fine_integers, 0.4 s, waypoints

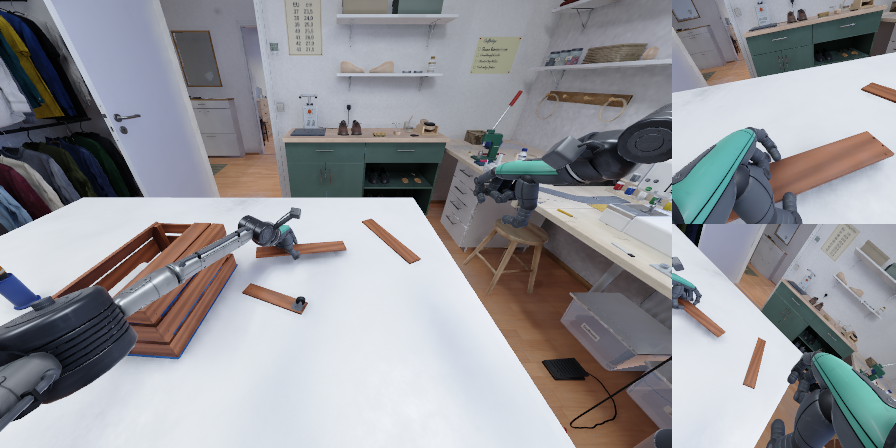R 556 -307 1053, 16 5 -99, 95 25 17, 32, tips 16 15 108, 15 79 109, 6 44 74, -10 40 66, -21 39 60. L 749 126 800, 11 -43 -90, -97 -24 0, 28, tips 16 -17 107, 16 -76 108, 7 -45 63, -10 -43 56, -22 -42 51. Base. Head 0 23. Camera 170 0 1274, 84 0 -54, 0 -100 0
55565,-30749,105282,18510,24072,2110,3161,1560,1481,10819,1548,7908,10938,603,4377,7424,-1004,4044,6579,-2070,3870,5979,74921,12555,79981,22177,-17391,5160,2809,1630,-1744,10720,1605,-7614,10788,659,-4492,6317,-982,-4299,5619,-2182,-4172,5096,0,0,0,-1,4000

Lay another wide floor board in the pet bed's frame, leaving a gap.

55532,-30723,105313,18505,24066,2105,3162,1549,1476,10821,1532,7897,10937,605,4387,7374,-1008,4055,6504,-2060,3866,5977,59376,13856,82209,18492,-20094,4720,1331,1650,-2354,10593,1661,-6926,10595,655,-4501,6362,-1012,-4240,5662,-2124,-4187,5154,1,-18,1,7,4002
